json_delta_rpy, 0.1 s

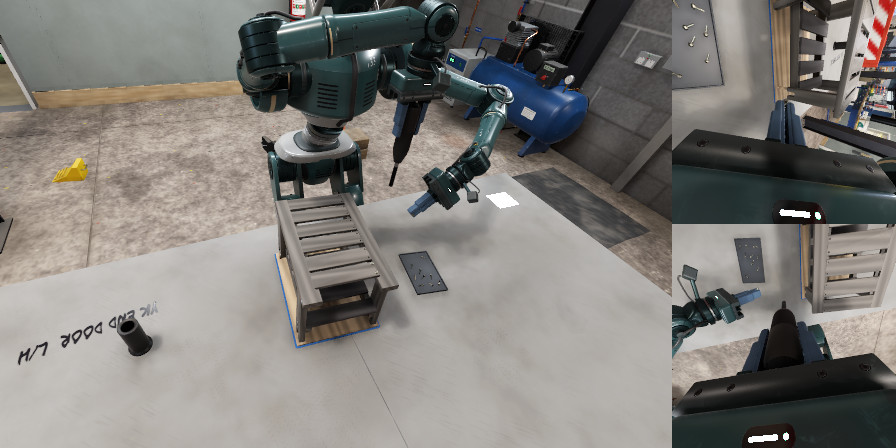R 394 10 415, 0 -1 -100, 0 -100 1, 37. L 421 91 172, 1 -78 -62, -32 -59 74, 2. Base. Camera 914 -435 735, -63 36 -69, 41 90 10

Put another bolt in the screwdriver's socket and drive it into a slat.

{"right": {"grip": 0.00}, "left": {"position": {"x": -4.6, "y": -4.0, "z": 8.7}, "rotation": {"roll": -3.5, "pitch": -7.4, "yaw": -4.3}, "grip": 0.00}}
